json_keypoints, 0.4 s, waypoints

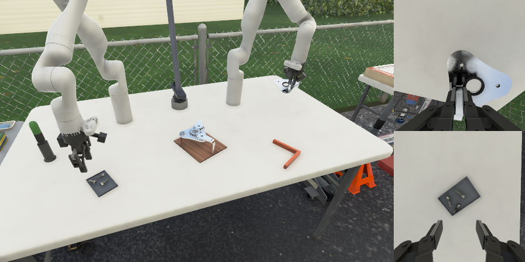R 506 -468 121, 0 0 -100, 98 -17 0, 61. L 199 619 160, -24 19 -95, -85 -51 12, 11. Camera 1204 -267 679, -78 24 -58, 30 95 0
{"right": {"points": [505.9, -467.5, 241.4, 466.6, -460.8, 121.2, 546.1, -474.7, 121.5]}, "left": {"points": [228.0, 596.2, 274.5, 185.7, 610.8, 162.1, 211.7, 626.3, 158.4]}}

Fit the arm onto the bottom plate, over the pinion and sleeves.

{"right": {"points": [506.0, -467.4, 241.4, 466.7, -460.6, 121.2, 546.2, -474.6, 121.5]}, "left": {"points": [323.2, 505.1, 304.4, 275.7, 514.6, 194.1, 294.9, 516.4, 187.9]}}
